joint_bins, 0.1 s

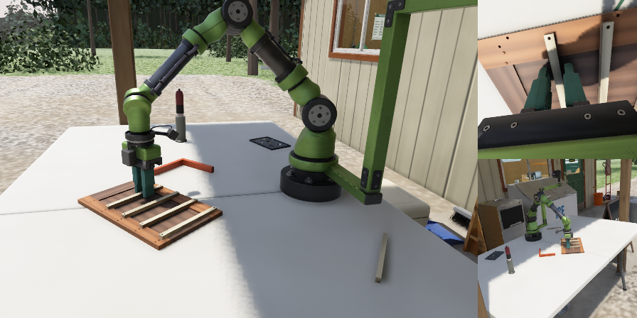R joints 19 39 21 99 -33 53 -41, 445 -24 24, 0 -1 -100, -62 78 -1, 22. Camera 393 787 382, -22 -92 -33, -97 22 2

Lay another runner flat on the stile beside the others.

128 128 128 128 128 128 128 65
